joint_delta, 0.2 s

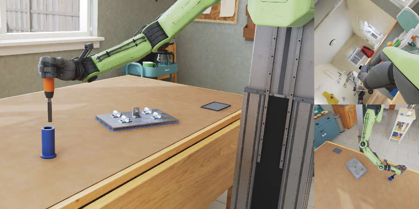R joints -2 47 64 38 134, 539 -463 289, 70 71 5, 71 -70 11, 0, tips 35 65 102, 20 40 65, 6 39 65, -10 37 58. Torso joints 814. Base. Camera 1218 356 466, -80 -54 -25, -57 82 5

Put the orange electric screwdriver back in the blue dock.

R497502504497500500t499500500i501507494m500508495r499507497
